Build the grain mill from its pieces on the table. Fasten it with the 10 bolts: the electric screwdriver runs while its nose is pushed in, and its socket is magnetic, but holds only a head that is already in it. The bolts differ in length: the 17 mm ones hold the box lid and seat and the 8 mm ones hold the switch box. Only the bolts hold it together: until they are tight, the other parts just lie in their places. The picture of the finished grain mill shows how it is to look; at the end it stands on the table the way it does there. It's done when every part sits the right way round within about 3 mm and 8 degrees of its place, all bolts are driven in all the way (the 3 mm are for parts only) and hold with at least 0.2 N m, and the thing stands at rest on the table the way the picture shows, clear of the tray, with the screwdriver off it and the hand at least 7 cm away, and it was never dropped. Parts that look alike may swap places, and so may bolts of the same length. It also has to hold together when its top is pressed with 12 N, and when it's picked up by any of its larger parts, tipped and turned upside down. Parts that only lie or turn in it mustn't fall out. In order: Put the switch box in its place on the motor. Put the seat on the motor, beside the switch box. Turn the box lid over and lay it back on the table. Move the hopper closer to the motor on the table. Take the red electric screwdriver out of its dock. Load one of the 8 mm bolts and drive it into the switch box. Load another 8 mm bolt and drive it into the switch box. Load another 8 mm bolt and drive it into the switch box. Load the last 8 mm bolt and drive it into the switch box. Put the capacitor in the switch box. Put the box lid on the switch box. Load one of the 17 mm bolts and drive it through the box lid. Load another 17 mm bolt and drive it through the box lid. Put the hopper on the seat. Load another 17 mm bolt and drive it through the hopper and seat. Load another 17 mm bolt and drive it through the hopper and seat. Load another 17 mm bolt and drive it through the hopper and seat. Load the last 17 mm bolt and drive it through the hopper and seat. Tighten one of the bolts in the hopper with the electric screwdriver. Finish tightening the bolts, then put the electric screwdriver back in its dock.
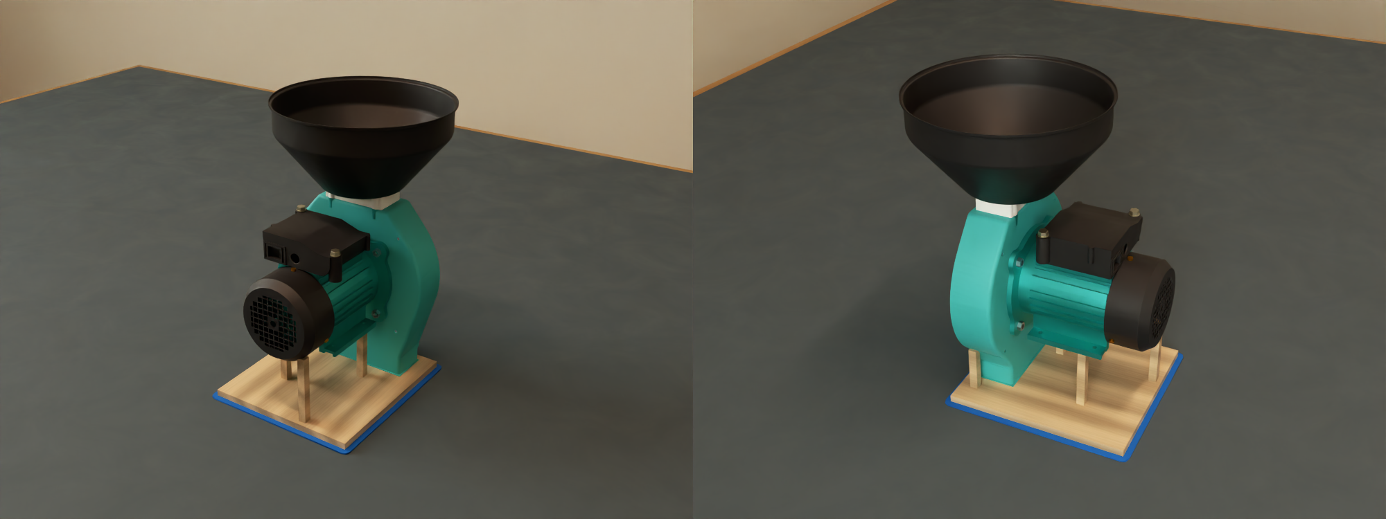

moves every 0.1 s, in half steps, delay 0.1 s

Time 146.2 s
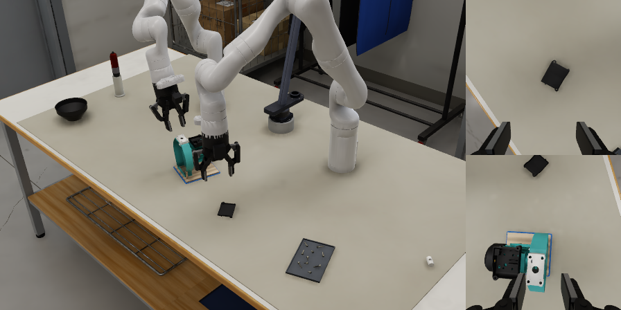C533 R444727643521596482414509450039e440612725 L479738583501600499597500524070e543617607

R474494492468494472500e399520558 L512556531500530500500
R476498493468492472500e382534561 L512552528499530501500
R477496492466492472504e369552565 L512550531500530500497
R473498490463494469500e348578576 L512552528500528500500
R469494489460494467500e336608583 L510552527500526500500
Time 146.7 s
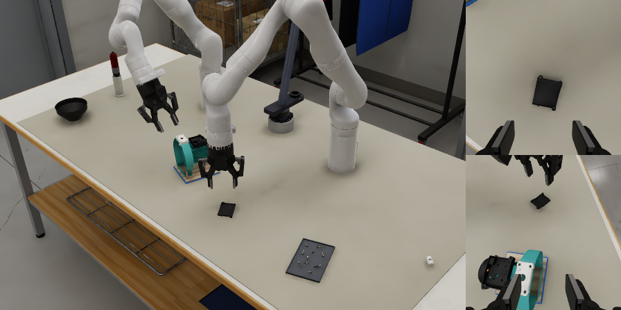C533 R438726641543580458420513441048e415618739 L482752591501600499600499496063e540619605

R466492489456494465504 L507548524500524500500
R464490488451494464500 L507540521500522500500
R466490489449494464504 L506530514501516501500
R463490489449496464500 L502514507500506503503
R465492491450496465500 L501504501500500500503
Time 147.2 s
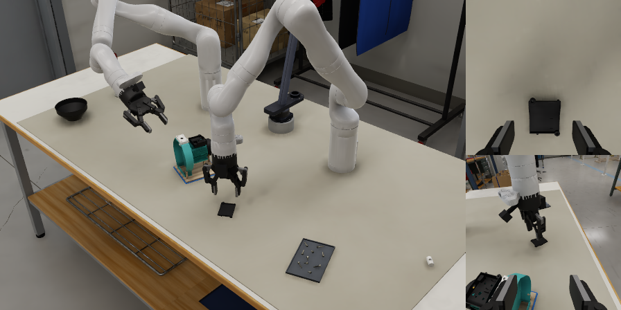C533 R429724638564542436427509432057e377652759 L484762596500600499598500478062e536622602

R467494491453498468500 L500498500500500500503
R470494491460500472504 L500498500500500500495
R476494493469500478500
R484496496477500483500
R494500497
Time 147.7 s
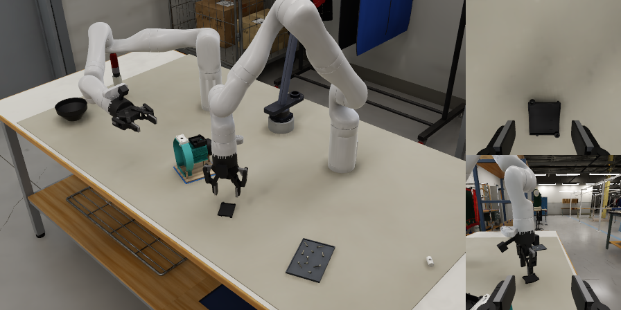C533 R422721635571503429429501429061e363698770 L484762596500600498598499478061e536622603

R499500499496500496500
hold
hold
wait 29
L500502500
L500506500
